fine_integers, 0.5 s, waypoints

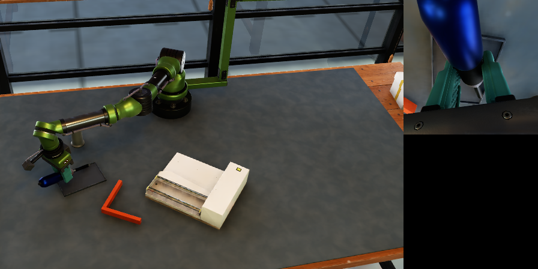R 351 -419 45, -9 12 -99, -77 -64 -1, 30. Camera 1477 -307 1243, -70 21 -68, 23 97 7
35147,-41920,4453,-27743,12976,2104,2953

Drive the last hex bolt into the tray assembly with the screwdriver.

34777,-41201,4252,-27878,12940,1970,0
